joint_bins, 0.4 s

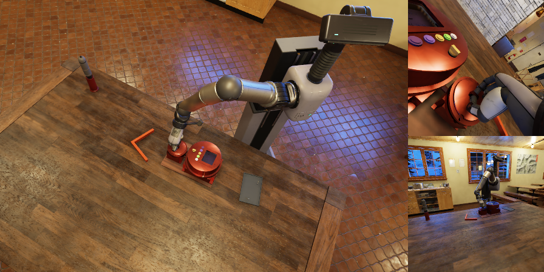R joints 161 53 -95 106 97 -54 -137, 95 -576 83, 4 2 -100, 80 -60 2, 0, tips 15 31 90, 15 47 91, 6 37 53, -8 36 47. Torso joints 746. Base. Camera 675 -685 1168, -49 20 -85, 22 97 10

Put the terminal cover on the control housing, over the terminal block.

127 129 129 128 129 127 128 1 128 128 128 128 128 128 128 128 128 128 128 128 128 128 128 128
